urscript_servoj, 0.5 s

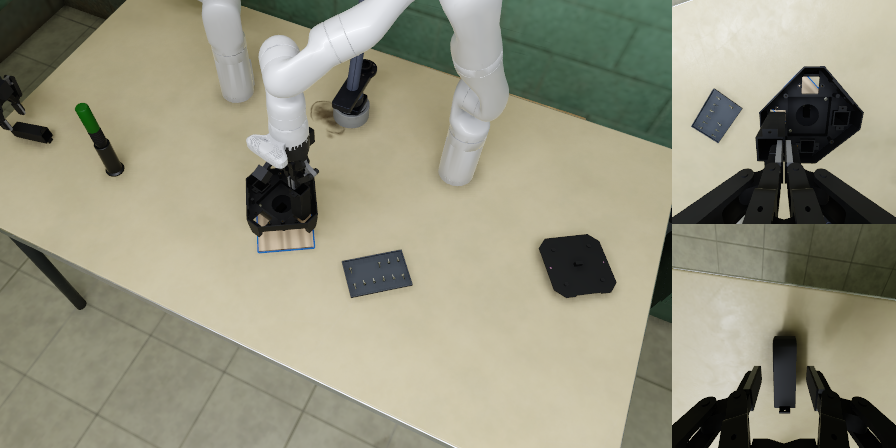R joints -62 57 -26 64 19 68 135, 451 -769 836, -1 11 -99, -99 -13 0, 50. L joints 18 26 -31 91 15 68 -39, 409 50 997, 1 1 -100, -24 -97 -1, 1. Camera 1017 433 1987, -47 -22 -85, -43 90 1
servoj([-1.0740, 0.9915, -0.4467, 1.1193, 0.3293, 1.1878, 2.3627]) # right
rq_move(105) # right
servoj([0.3118, 0.4521, -0.5472, 1.5858, 0.2607, 1.1807, -0.6723]) # left
rq_move(251) # left

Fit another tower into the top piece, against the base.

servoj([0.3145, 0.4570, -0.5434, 1.6083, 0.2653, 1.1540, -0.6789]) # left
rq_move(255) # left
